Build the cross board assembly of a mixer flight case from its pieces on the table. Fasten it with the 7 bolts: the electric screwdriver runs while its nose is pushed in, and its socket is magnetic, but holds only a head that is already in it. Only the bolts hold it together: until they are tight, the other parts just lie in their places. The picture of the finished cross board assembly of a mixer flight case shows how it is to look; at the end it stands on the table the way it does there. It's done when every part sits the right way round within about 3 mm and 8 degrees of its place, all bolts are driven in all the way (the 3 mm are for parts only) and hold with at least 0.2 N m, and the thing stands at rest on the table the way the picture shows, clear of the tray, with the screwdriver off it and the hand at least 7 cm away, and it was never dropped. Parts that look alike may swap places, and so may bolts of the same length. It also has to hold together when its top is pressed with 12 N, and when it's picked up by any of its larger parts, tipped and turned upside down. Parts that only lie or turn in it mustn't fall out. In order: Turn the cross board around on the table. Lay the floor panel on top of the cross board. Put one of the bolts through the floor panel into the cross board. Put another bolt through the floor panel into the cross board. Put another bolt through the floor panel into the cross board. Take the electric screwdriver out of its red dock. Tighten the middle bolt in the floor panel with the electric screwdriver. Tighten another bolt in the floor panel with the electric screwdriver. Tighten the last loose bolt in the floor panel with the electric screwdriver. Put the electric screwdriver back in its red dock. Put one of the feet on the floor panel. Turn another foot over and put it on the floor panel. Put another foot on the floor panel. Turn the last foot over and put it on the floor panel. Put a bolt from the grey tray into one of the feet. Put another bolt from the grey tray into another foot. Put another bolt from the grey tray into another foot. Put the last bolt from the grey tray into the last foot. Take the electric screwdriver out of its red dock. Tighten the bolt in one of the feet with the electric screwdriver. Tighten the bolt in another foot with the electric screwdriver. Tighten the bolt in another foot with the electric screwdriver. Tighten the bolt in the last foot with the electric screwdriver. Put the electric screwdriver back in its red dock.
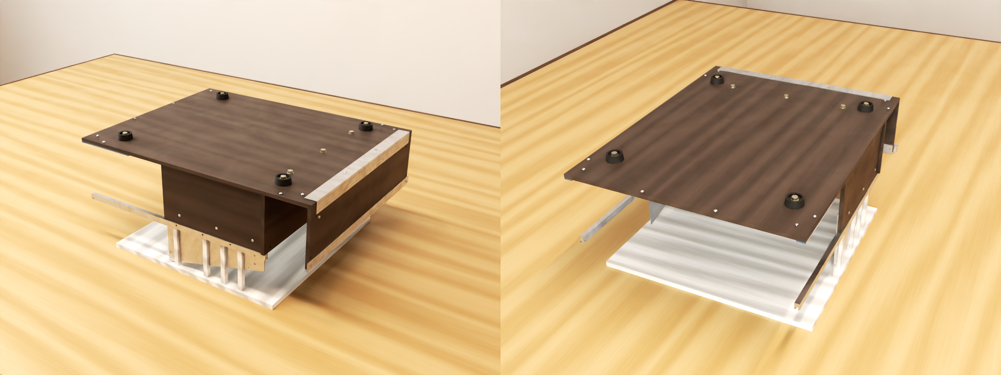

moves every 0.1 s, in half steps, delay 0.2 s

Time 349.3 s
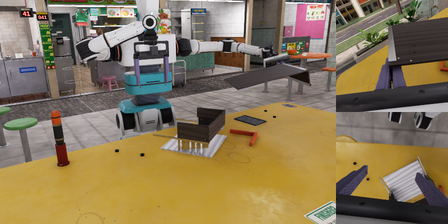C517 R483562559499600500590501544128e413521557 L653561584510530405402522496004e599531706

R474498499498506500500 L479494458498506502500
R472498501498506498500 L477494462498506502500
R478498499500506498500 L482494470
R490500497 L492498481498502500500
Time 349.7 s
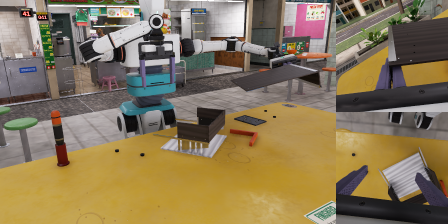C517 R487562551499600500589501545128e418521547 L657561577510530405402521496004e603529698

L495500491498502502500
R498500500
hold
hold
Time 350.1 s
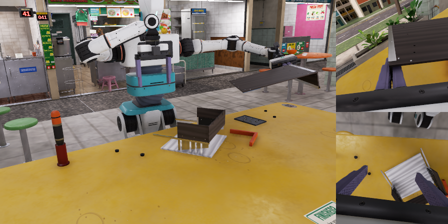C517 R484562551500600500591500542128e414522547 L654561572508530405402522498004e604527695

hold
hold
L500498500
hold
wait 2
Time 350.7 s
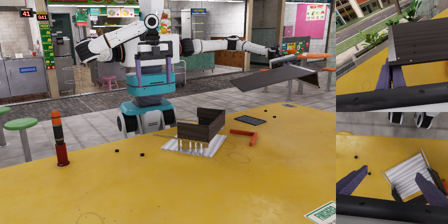C517 R484562551500600500591500542128e414522547 L654561572508530405402522498004e604527695

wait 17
R498500500500502498500 L496498500
R495502495501510494500e478496503 L481504494498502504500
R493506489505520487500 L464512484498506504500
R486508484508530481500 L441522475499510506500
R484510480511538475500 L424526469499514508500
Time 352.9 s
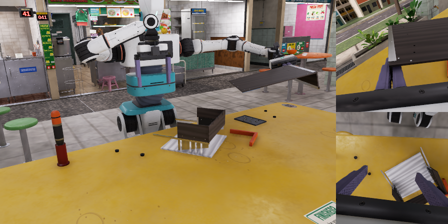C517 R484562551502600500592498539128e412521547 L653561571508530405402521499004e604528695

R483510478513542472500 L413530462501516510500
R485508478515542474500 L410530458501516510500
R485508478517542474500 L410532458499514510500
R485510476521542473500 L411534462499514508500
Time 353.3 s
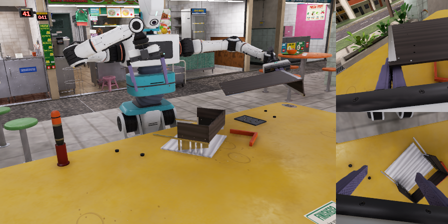C517 R481564547520598505597480513128e398526550 L638567565498531405402517508004e605528692

R483510476523540475500 L411532462501516508500e506500467
R483508478525540475500 L411532460501516510500
R483506478525538477500 L413534460501516510500
R481508476527536477500 L411536460501514510500
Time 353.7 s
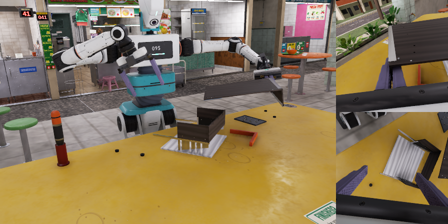C517 R477566541540591510590462478128e383532556 L619575556486531406402512518004e606529686

R481506474529536476500 L411532460501514510500
R479506474534534478500 L411532460501514508500
R481506476536532478500 L411530460499516508500e500516448
R483506476536532478500e469506530 L413530462499514510500
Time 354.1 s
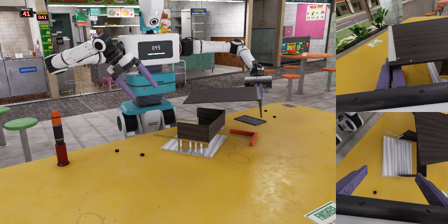C517 R473567536559579514572456446128e371536564 L600583547475532409404506529004e607532677

R483506476538530477500 L417530463501514510500e494522446
R481504476538528479500e479498523 L424532467501514510500
R479508476540524479500 L441534475503512508500e491530461
R479502474542522479500 L455520481
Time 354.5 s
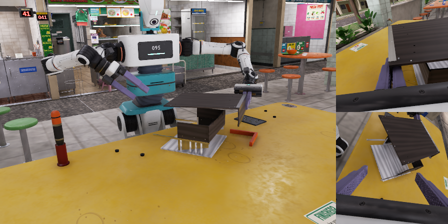C517 R469568531575563517548464420128e364538570 L581589538463531412408502539004e606536665

R479504478542520481500 L473522491
R482500480538518483500e497502506 L486520498
R488504485529512487500 L494518501
R493504491517508492500 L498512500
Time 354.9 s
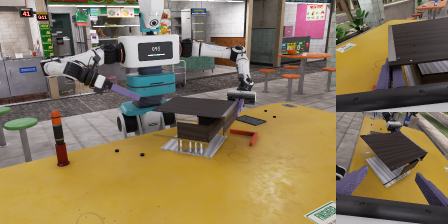C517 R465569525587545520529486405128e362540573 L570596534458531415410499544004e604541658

R497504494510504497500 L502508500
L500504500
L498504500
hold
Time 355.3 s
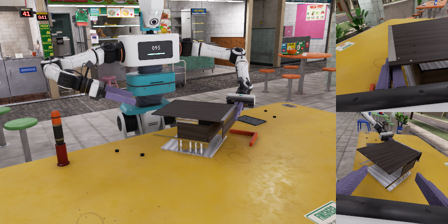C517 R463570523591535521522500402128e362541573 L570599534458531415410499544004e604543657

L500500500
hold
hold
hold
hold
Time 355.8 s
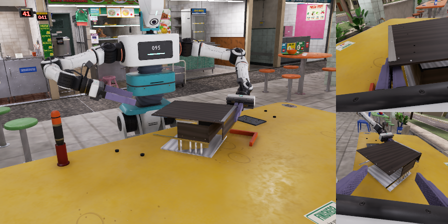C517 R463570523591535521522500403128e362541573 L570600534458531415410499544004e603544657

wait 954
L500504500
L502510500498502504500
L500512500
L500512500
L500510502
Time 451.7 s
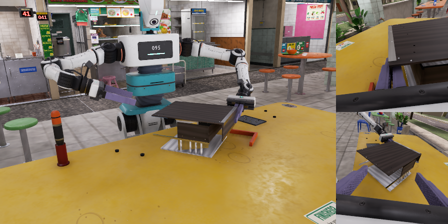C517 R463570523591535521522500403128e362541573 L570602534457530415411499545004e603545657

L500508502
L498504502
L496504502
L496502502
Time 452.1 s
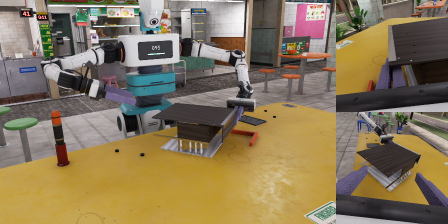C517 R463570523591535521522500403128e362541573 L570604534457530415410499545004e603547656

L498502502
hold
L500500500
hold
